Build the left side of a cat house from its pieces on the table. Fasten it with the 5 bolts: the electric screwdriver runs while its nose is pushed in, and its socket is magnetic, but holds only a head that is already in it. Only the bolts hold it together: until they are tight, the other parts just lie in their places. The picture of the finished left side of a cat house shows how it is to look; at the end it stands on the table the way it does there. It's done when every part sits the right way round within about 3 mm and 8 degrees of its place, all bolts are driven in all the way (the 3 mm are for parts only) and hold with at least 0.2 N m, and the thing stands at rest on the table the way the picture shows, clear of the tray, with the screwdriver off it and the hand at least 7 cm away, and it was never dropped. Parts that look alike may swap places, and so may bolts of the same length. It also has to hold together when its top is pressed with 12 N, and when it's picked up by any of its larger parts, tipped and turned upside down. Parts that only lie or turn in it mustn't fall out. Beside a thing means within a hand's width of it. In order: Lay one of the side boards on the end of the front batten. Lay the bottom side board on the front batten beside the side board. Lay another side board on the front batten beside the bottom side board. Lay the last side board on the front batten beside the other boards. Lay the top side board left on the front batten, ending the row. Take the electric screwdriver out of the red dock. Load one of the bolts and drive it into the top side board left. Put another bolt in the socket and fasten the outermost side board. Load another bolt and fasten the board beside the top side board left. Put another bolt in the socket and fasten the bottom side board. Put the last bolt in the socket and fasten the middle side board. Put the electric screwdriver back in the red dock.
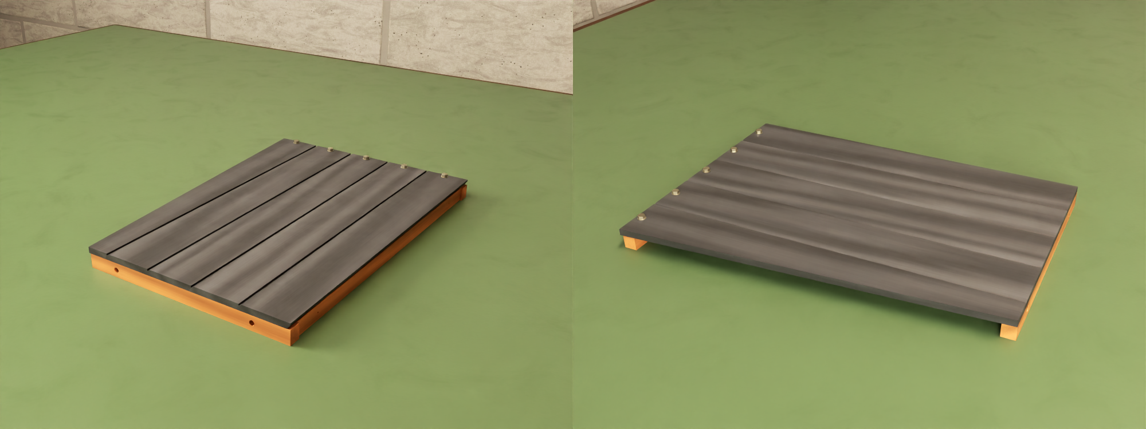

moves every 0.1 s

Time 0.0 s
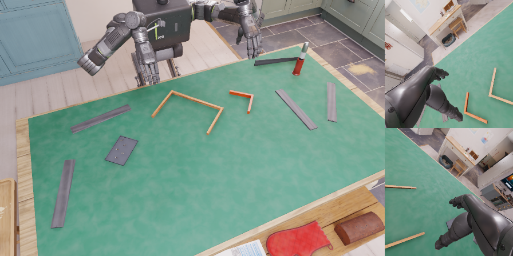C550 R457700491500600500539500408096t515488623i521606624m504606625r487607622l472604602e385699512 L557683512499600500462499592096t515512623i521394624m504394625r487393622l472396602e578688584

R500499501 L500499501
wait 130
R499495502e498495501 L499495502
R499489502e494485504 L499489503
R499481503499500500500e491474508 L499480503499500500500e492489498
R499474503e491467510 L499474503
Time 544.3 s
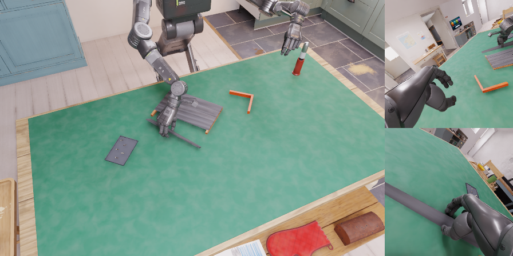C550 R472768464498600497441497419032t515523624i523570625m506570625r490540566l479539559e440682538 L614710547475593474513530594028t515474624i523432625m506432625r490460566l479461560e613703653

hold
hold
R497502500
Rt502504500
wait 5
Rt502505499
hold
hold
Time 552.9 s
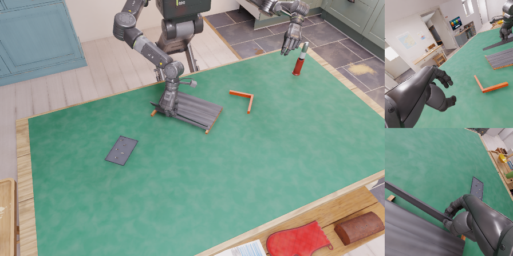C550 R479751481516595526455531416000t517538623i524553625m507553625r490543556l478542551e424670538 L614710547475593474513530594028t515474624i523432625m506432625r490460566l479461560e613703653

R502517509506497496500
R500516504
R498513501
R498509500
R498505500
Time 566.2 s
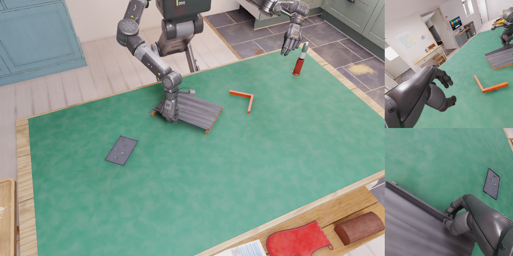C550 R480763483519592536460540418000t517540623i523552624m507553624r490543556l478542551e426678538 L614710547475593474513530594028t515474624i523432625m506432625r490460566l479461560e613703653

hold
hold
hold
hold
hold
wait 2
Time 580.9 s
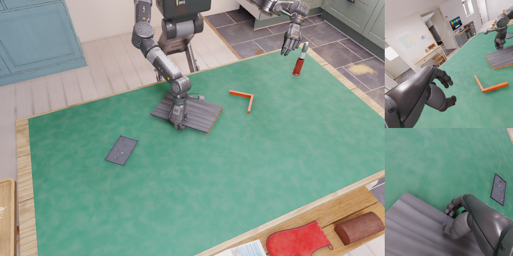C550 R490765477518591537459541418025t515527624i524567625m506567625r490540566l479539559e443682538 L614710547475593474513530594028t515474624i523432625m506432625r490460566l479461560e613702653

hold
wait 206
R498497500
R498493499
R498484499
R498475499
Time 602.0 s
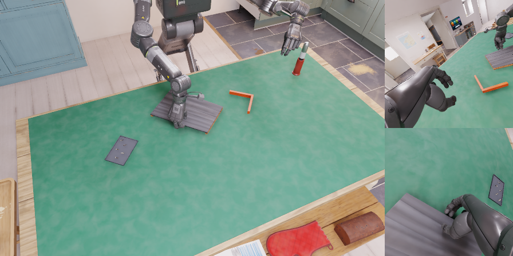C550 R489761477518591536459541418025t515527624i524567625m506567625r490540566l479539559e442680538 L614710547475593474513530594028t515474624i523432625m506432625r490460566l479461560e613702653

R497464499
R497459499
R497463500e492478496
R498474501
R499486502
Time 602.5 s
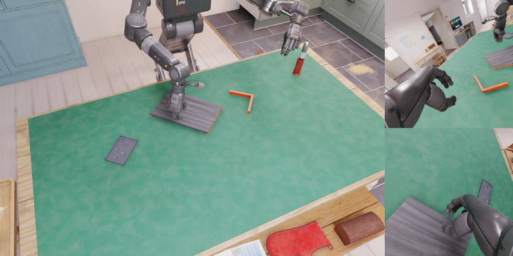C550 R489745477518591536459540418025t515527624i524567625m506567625r490540566l479539559e436671536 L614710547475593474513530594028t515474624i523432625m506432625r490460566l479461560e613702653

R500494501
hold
hold
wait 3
Rt509504500i500502498m500501500r500500501
Rt534519495i499502493m500505497r499502508l500500503
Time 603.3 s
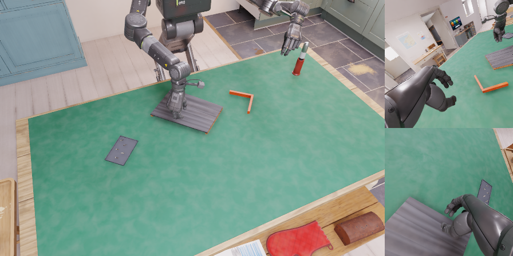C550 R489745477518591537459541418023t521529624i523567624m506567625r490540566l479539559e436670536 L614710547475593474513530594028t515474624i523432625m506432625r490460566l479461560e613702653

Rt549538481i500510486m499511492r498510523l497503512
Rt541552465i500509484m499513490r498521531l493514524
Rt516552460i500510490m499511492r497534529l491526526
Rt501533472i500506496r498528517l491524518
Rt498513488i500504497m499504496r499516506l494513506
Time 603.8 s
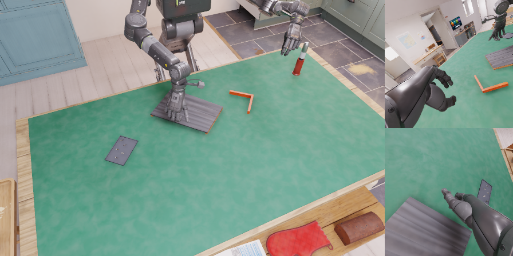C550 R489745477518591537459541418000t568593581i523579608m505582613r487574605l469564590e436670536 L614710547475593474513530594028t515474624i523432625m506432625r490460566l479461560e613702653

Rt495504498r500507502l497507502
Rt497502499l499503501
Rl500503501
hold
R499497501
R499492501
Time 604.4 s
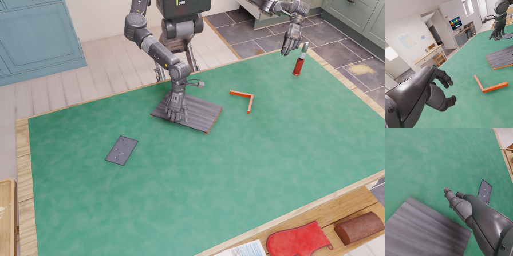C550 R489745477518591537459541418000t565595580i523580605m504584611r487578606l468569591e436670536 L614710547475593474513530594028t515474624i523432625m506432625r490460566l479461560e613702653

R499483500499499497500
R499473500498497493500
R497461500496495487500
R496453501494493481500
R496448501493492477500
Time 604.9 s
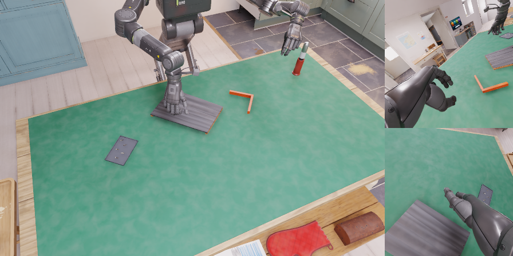C550 R489730476530589533471542414000t565595580i523580605m504584611r487578606l468569591e424665537 L614710547475593474513530594028t515474624i523432625m506432625r490460566l479461560e613702653

R500447502493492475500e455491511
R508451504493492473500
R517456506493492471500
R528464507493492471500
R537474507494492471500
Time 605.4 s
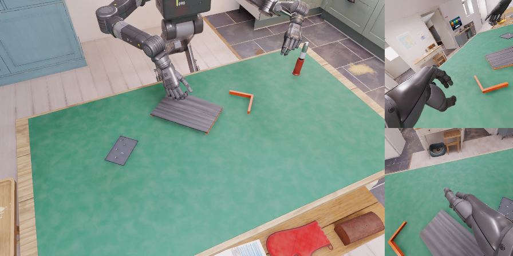C550 R497706478564572529502535406000t565595580i523580605m504584611r487578606l468569591e407665542 L614710547475593474513530594028t515474624i523432625m506432625r490460566l479461560e613703653

R545482508495492471500
R549488509495494472500
R552493511496495474500e519529497
R553497512496495474500
R553498512497495474500
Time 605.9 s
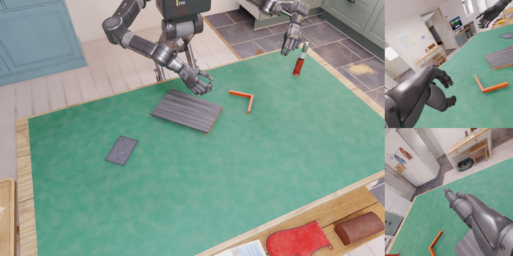C550 R523698482586539533527520406000t565595580i523580605m504584611r487578606l468569591e413679541 L614710547475593474513530594028t515474624i523432625m506432625r490460566l479461560e613703653

R552500511497495474500
R550499511498496476500
R545500510498497478500
R536500509499498482500
R524501506499499488500
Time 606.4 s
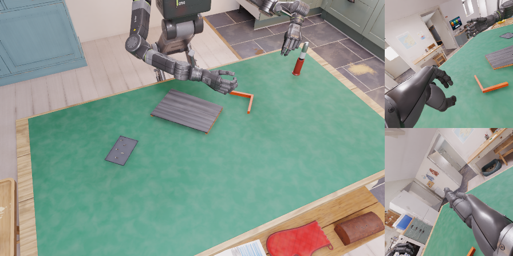C550 R547697487592505538538503407000t565595580i523580605m504584611r487578606l468569591e436702546 L614710547475593474513530594028t515474624i523432625m506432625r490460566l479461560e613703653

R511500503500500494500
hold
R498498501
hold
R499499501
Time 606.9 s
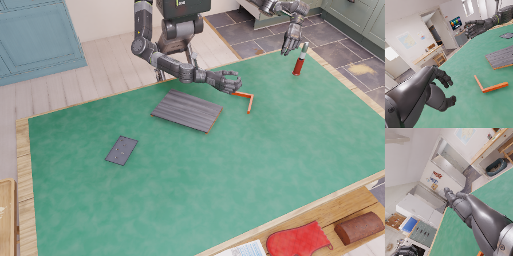C550 R550696488593500538538501407000t565595580i523580605m504584611r487578606l468569591e440705547 L614710547475593474513530594028t515474624i523432625m506432625r490460566l479461560e613703653

hold
hold
B500504506
B500512518
B500523533
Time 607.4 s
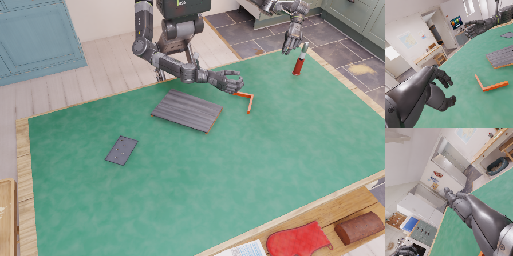C550 R554697489592500540540501408000t565595580i523580605m504584611r487578606l468569591e444705547 L617710550476593473511530595028t515474624i523432625m506432625r490460566l479461560e615703656

B500533548
B500541560
B499547569
B499550574
B499551576
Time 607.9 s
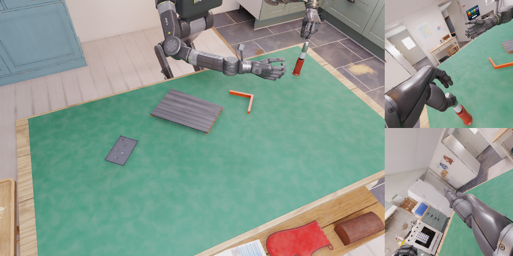C550 R605697516581500558558501419000t565595580i523580605m504584611r487578606l468569591e484705549 L654710589481593469491530595028t515474624i523432625m506432625r490460566l479461560e628703692

B498551577
B498548572
B499543563
B500536552
B500526539
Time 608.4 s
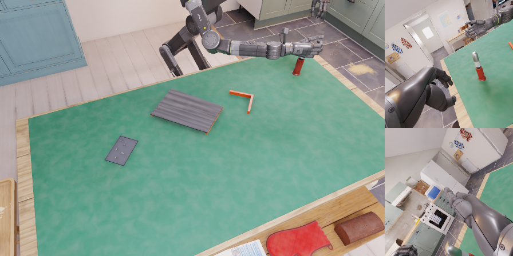C550 R653696559565501576576501435000t565595580i523580605m504584611r487578606l468569591e527705561 L683710642489593465468531590028t515474624i523432625m506432625r490460566l479461560e633703734

B500516525
hold
hold
hold
hold
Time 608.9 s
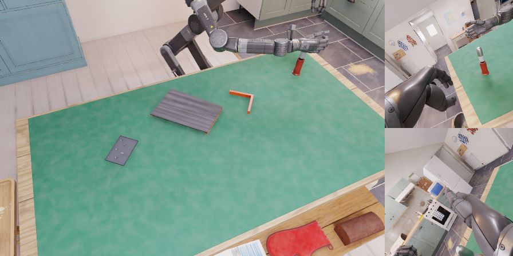C550 R659697566562500579579501438000t565595580i523580605m504584611r487578606l468569591e534705564 L685710650491593465465530588028t515474624i523432625m506432625r490460566l479461560e633703742

hold
hold
hold
hold
hold
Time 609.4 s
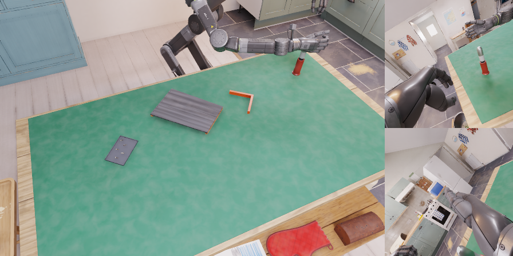C550 R660697567562500579579501438000t565595580i523580605m504584611r487578606l468569591e535705565 L686710651491593465464530588028t515474624i523432625m506432625r490460566l479461560e633703742

hold
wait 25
R499499500
R500502502
R502506503
R502509504
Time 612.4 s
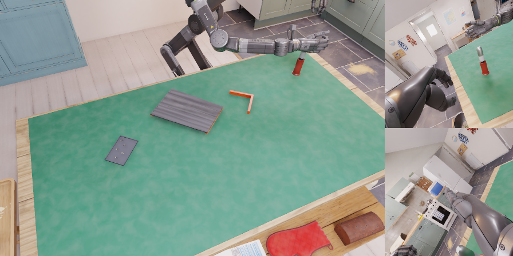C550 R660698568562500579579501438000t565595580i523580605m504584611r487578606l468569591e535706565 L686710651491593465464530588028t515474624i523432625m506432625r490460566l479461560e633703742

R502508504500499499500
hold
R499501501
hold
hold
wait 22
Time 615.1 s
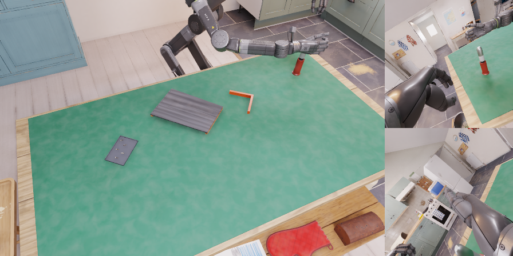C550 R661700569561500579579500439000t565595580i523580605m504584611r487578606l468569591e537707567 L686710651491593465464530588028t515474624i523432625m506432625r490460566l479461560e633703742

R499499504
R499499510
R499499520
R499498529
R499499536
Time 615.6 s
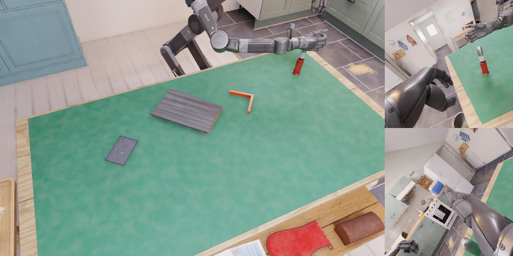C550 R662700578561500579579500439000t565595580i523580605m504584611r487578606l468569591e535708568 L686710651491593465464530588028t515474624i523432625m506432625r490460566l479461560e633703742

R498500539
R497505536
R497511532500500500500
R498518522
R499522514
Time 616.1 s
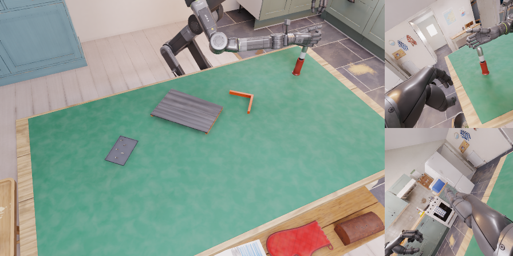C550 R661706593561500579579500439000t565595580i523580605m504584611r487578606l468569591e534712569 L686710651491593465464530588028t515474624i523432625m506432625r490460566l479461560e633703742

R500525506
R500526502
R500525501e502515518
R499524501
R499519501
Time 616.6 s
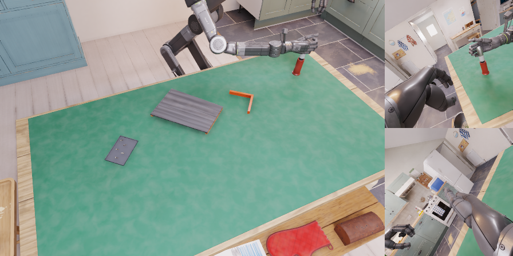C550 R662719595561500579579501439000t565595580i523580605m504584611r487578606l468569591e535720578 L686710651491593465464530588028t515474624i523432625m506432625r490460566l479461560e633703742

R499516500
R499510500
R498506499i500496498m500495498r500495498l501496498
R499502499i499483489m501481488r501482488l502486490
R501500499i499488492m500487491r501487491l501490493
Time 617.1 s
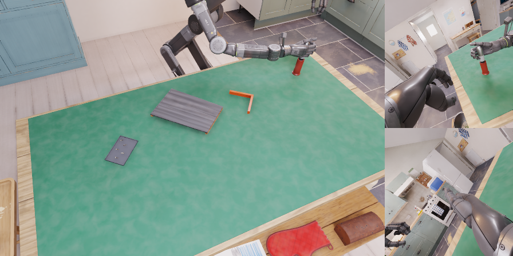C550 R662723595561500579579500439000t565595580i523569598m505571604r487566599l470560585e535723583 L686710651491593465464530588028t515474624i523432625m506432625r490460566l479461560e633703742

R502499500t499501500i500496498m500496498r500496498l500497498
R502499500t497502500i500497497m500496497r500497497l500498498
R503499500t495502499i500496497
R503499501
R503498501t499500500i500496496m500496496r500496496l500498498
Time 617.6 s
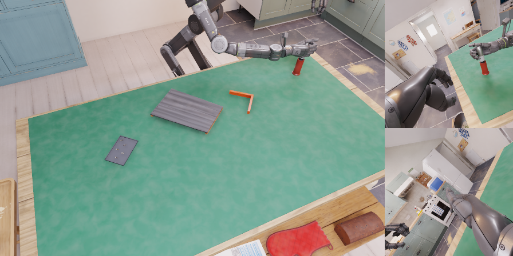C550 R664723595561500579579500439000t560597579i522563594m505565599r488561594l470556582e537723584 L686710651491593465464530588028t515474624i523432625m506432625r490460566l479461560e633703742

R502498500t503499501i500496496m500496496l500498498
R502498500t502500501
R501498500t497501500i500498498m500497497r500498498
Rt497501499i500498497m500497497r500498498l500499499
Rt500499500r500498498
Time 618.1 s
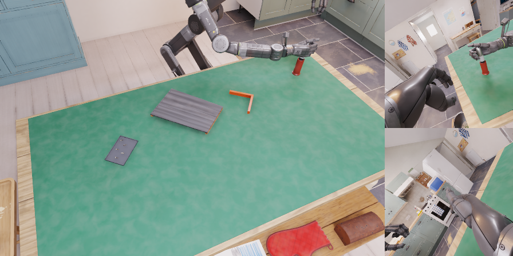C550 R665723595561500579579500439000t560597579i522559589m505560593r488557589l470554581e539722584 L686710651491593465464530588028t515474624i523432625m506432625r490460566l479461560e633703742

R499499500t502499500i500498497m500498497r500498498
Rt498501500i500498497m500498497r500498498l501499499
Rt495502499m500498497r500498498
Rt494503499i500498497m500498497r500498498
Rm500498497r500498498l500499499
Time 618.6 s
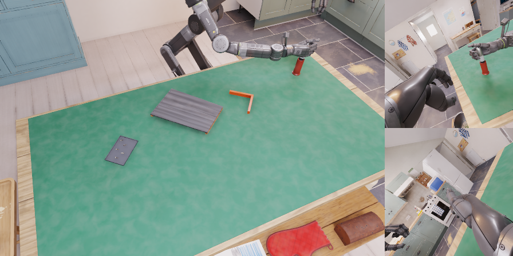C550 R665723595561500579579500439000t557599579i522556584m505557588r487554586l471553580e539722584 L686710651491593465464530588028t515474624i523432625m506432625r490460566l479461560e633703742

Ri500498497m500498497r501498498
Rt501500500m500498497r501499498l500499499
Rt504498501i500499497m500498497r501499498l500499499
Rt506497501i500499497m500498497r500499498
Rt506497501m500499497r500499498
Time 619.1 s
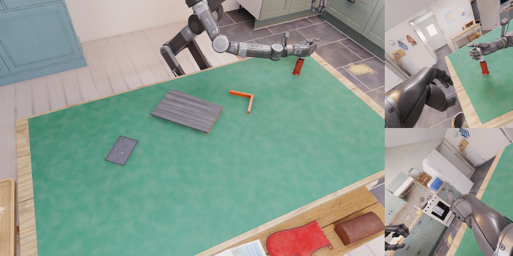C550 R665723595561500579579500439000t561597579i522554581m505553584r488552583l470552579e539722584 L686710651491593465464530588028t515474624i523432625m506432625r490460566l479461560e633703742

Ri500499497m500499497r500499498l500499499
Ri500499497m500499497r500499498
Rm500499497r500499498
Ri500499497m500499497r500499498
Rm500499497r500499498
Ri500499497m500499497r500499498
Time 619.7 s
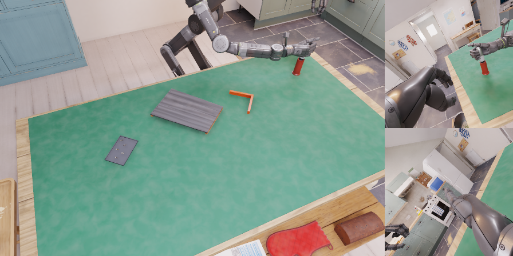C550 R665723595561500579579500439000t564595580i522553580m505552580r488550580l470552579e539722584 L686710651491593465464530588028t515474624i523432625m506432625r490460566l479461560e633703742

Rr500499498
R498497499m500499497r500499498
R498494499i500499498r500499498
R499488499r500499498
R499481500i500499498m500499497
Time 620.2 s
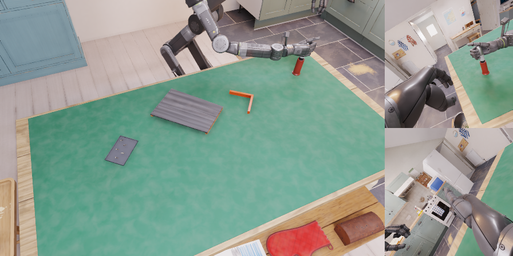C550 R665722595561500579579501439000t564595580i522552579m505551579r488549579l470551579e539722584 L686710651491593465464530588028t515474624i523432625m506432625r490460566l479461560e633703742

R500473500499501500500r500499498l500499499
R500466500498501499500
R500461500i500499497m500499497r500499498
R500459500499499499500
R499458500499499499500r500499498
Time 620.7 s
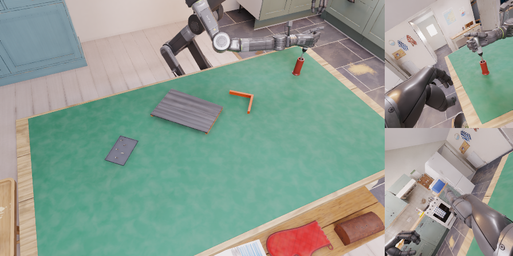C550 R666706595561500579579499439000t564595580i522551579m505550578r488548578l470550578e538713574 L686710651491593465464530588028t515474624i523432625m506432625r490460566l479461560e633703742

R499457500499500499500e503463472
R499465501i500499497
R499474500499500499500r500499498
R499487500
R499494500
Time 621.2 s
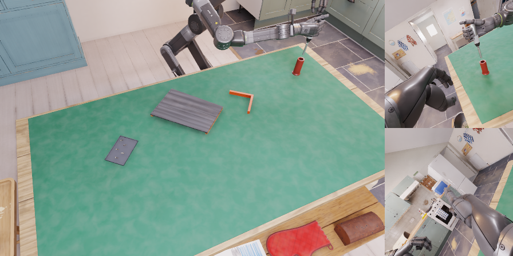C550 R666691595561500579579497439000t564595580i522550579m505549578r488547577l470550578e539701564 L686710651491593465464530588028t515474624i523432625m506432625r490460566l479461560e633703742

Rr500499498
hold
hold
Rm500500497r500499497
Rl501499499
hold
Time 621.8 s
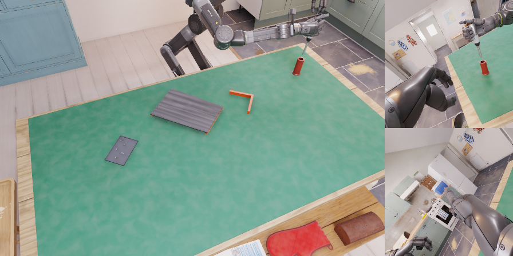C550 R666691595561500579579497439000t564595580i522550578m505549578r488546577l471550578e539701564 L686710651491593465464530588028t515474624i523432625m506432625r490460566l479461560e633703742

Rm500500497
Ri500499497
Rl500499499
Rm500500497
hold
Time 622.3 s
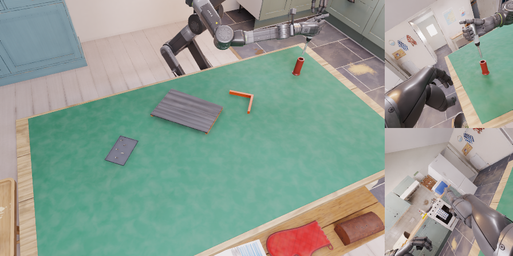C550 R666691595561500579579497439000t565595580i522549578m505548578r488545576l471549577e539701564 L686710651491593465464530588028t515474624i523432625m506432625r490460566l479461560e633703742

Rm500500497
hold
Rm500500497
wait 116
Lt500502501i500497501m500502499
Lt500512503i499486503m499512492
Lt500525502i497476502m499522475
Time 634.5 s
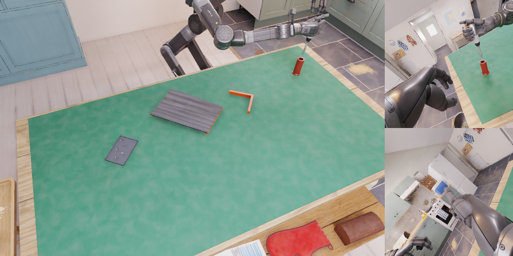C550 R666691595561500579579497439000t565595580i522549578m505548577r488545576l471549577e539701564 L686710651491593465464530588036t515482626i523423628m506440620r490460566l479461560e633703742

Lt500531499i495472499m500520461
Lt501526496i495476496m501511462
Li494486496m501501478
Lt500506498m500501490
Li498499499m500501496
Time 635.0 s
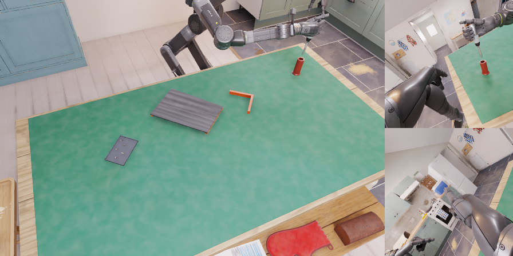C550 R666691595561500579579497439000t565595580i522549578m505548577r488545576l471549577e539701564 L686710651491593465464530588072t515512623i515394624m506456576r490460566l479461560e633703742

hold
hold
B500499499
B501495497
B503489493
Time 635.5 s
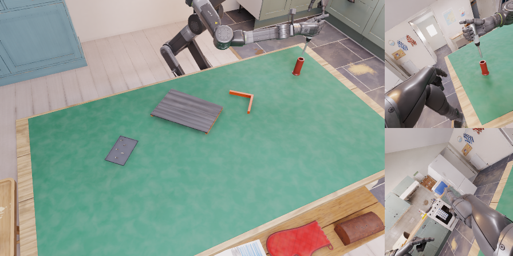C550 R666691594562500579579497438000t565595580i522549578m505548577r488545576l471549577e538701564 L686710649491593464465530589072t515512623i515395623m506456575r490460566l479461560e633703741

B505482489
B506476485
B507469481
B508463477
B510457474
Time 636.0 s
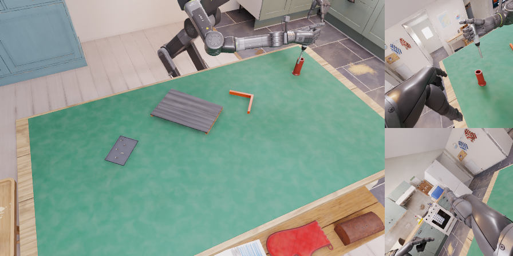C550 R654691571567500575575497433000t565595580i522549578m505548577r488545576l471549577e526701551 L677710625489593465471530591072t515512623i515395623m506456575r490460566l479461560e631703722

B511452471
B512448467
B512444464
B513439462
B514435460
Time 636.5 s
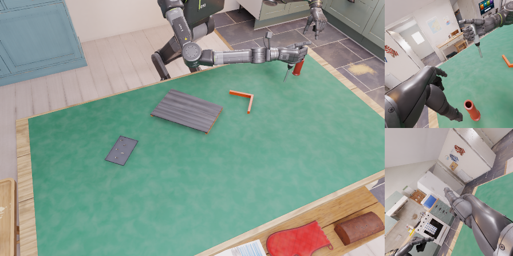C550 R627691531575500566566497425000t565595580i522549578m505548577r488545576l471549577e499701527 L657710581484593467482530594072t515512623i515395623m506456575r490460566l479461560e623703685

B515431457
B515428456
B515426455
B515425454
B516424452
